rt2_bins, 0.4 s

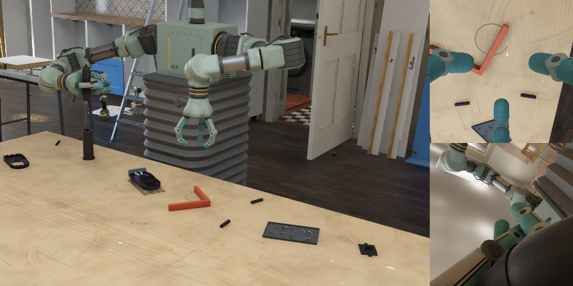R 393 -128 286, -26 97 0, -97 -26 0, 23, tips 0 25 137, 12 13 155, -14 9 155. L 429 327 170, 1 0 -100, -90 -43 -1, 60, tips 0 38 140, 33 -19 139, -33 -19 140. Base. Camera 1780 1369 689, -78 -56 -29, -59 81 3

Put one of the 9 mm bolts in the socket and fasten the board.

0 128 128 128 128 128 128 198 128 128 128 128 128 128 128 126 128 128 128 128 128 128 128 147 128 128 128 128 128 128 128 128 128 128 128 128
